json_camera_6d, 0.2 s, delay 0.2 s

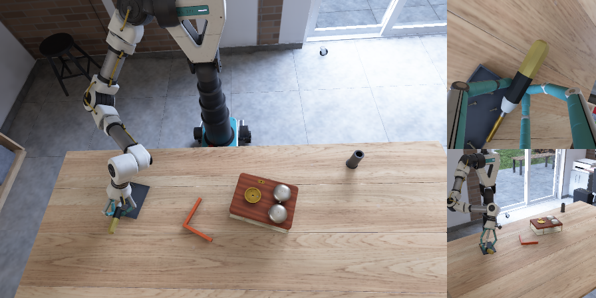R -436 259 1057, -34 68 65, -94 -28 -20, 19, tips 0 -24 199, 5 11 195, -3 11 195. Base. Camera 1808, -9 -49 -86
{"arm": {"position": [-0.436, 0.259, 1.057], "rotation": [-0.045, 0.675, -0.737, -0.941, -0.277, -0.196], "gripper": 0.019, "thumb": [0.000, -0.024, 0.199], "index": [0.005, 0.011, 0.195], "middle": [-0.003, 0.011, 0.195]}, "base": [0.000, 0.000, 0.000]}

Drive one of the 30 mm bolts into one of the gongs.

{"arm": {"position": [-0.438, 0.255, 1.049], "rotation": [-0.045, 0.674, -0.737, -0.941, -0.277, -0.196], "gripper": 0.020, "thumb": [0.000, 0.009, 0.187], "index": [-0.018, -0.009, 0.181], "middle": [0.016, -0.009, 0.183]}, "base": [0.000, 0.000, 0.000]}
